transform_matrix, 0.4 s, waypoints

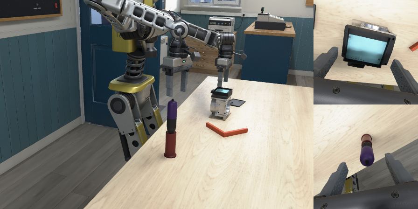R 318 -442 1018, 0 0 -100, -34 -94 0, 70. L 404 71 934, 0 0 -100, -11 -99 0, 99. Base. Camera 616 -1488 1338, -31 89 -33, 94 34 3
right matrix: 0.939 -0.345 0.000 0.318 -0.345 -0.939 -0.002 -0.442 0.000 0.002 -1.000 1.018; gripper: 0.070
left matrix: 0.994 -0.110 -0.004 0.404 -0.110 -0.994 -0.001 0.071 -0.004 0.001 -1.000 0.934; gripper: 0.099
base: 0.000 0.000 0.000

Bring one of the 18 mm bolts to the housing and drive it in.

right matrix: 0.939 -0.345 0.000 0.318 -0.345 -0.939 -0.001 -0.442 0.000 0.001 -1.000 1.018
left matrix: 0.998 -0.067 -0.005 0.406 -0.067 -0.998 -0.001 0.079 -0.005 0.001 -1.000 0.940; gripper: 0.094
